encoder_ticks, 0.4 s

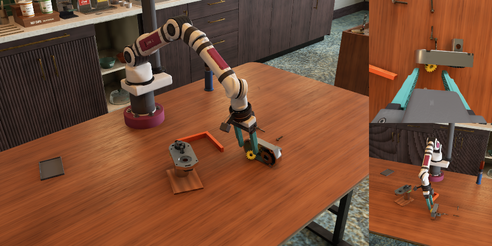R joints -4 55 71 1 63 -115, 504 100 57, -1 26 -97, 100 2 0, 52. Camera 1208 -676 737, -70 52 -49, 61 79 -5
1999,2679,2859,2064,2765,737,52

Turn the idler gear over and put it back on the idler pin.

1994,2713,2854,2083,2731,740,52
